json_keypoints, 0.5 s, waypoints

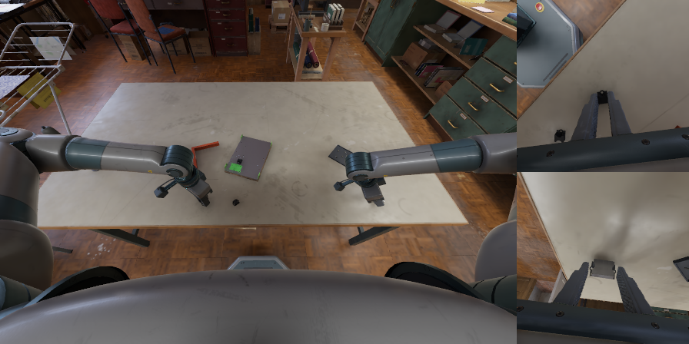R 411 -466 32, -2 -64 -77, 100 -3 0, 53. L 404 211 17, 0 0 -100, 59 80 0, 18. Base. Head -1 56. Camera 125 -1 646, 55 0 -84, -1 -100 0
{"right": {"points": [413.1, -389.4, 124.1, 374.4, -465.4, 32.0, 447.7, -467.4, 32.1]}, "left": {"points": [404.4, 211.5, 136.9, 415.6, 226.5, 16.9, 392.8, 195.7, 17.0]}, "base": [0.0, 0.0, 0.000], "head": [-0.009, 0.986]}

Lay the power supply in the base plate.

{"right": {"points": [412.9, -389.9, 117.7, 374.2, -465.8, 25.6, 447.5, -467.9, 25.7]}, "left": {"points": [403.6, 212.3, 136.1, 414.7, 226.1, 16.1, 393.2, 197.0, 16.2]}, "base": [0.1, 0.1, 0.000], "head": [-0.011, 0.986]}
